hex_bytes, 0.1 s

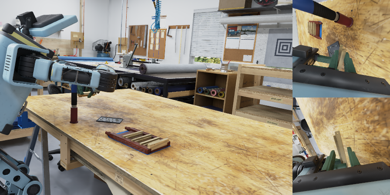R -358 301 1571, -48 71 52, 47 71 -53, 36. L -399 304 1549, 48 71 -52, -48 70 52, 17. Base. Camera 447, 1 19 98, 100 -6 0

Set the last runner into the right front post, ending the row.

7FE801806800800800ABB800800800800800800FF2800800800
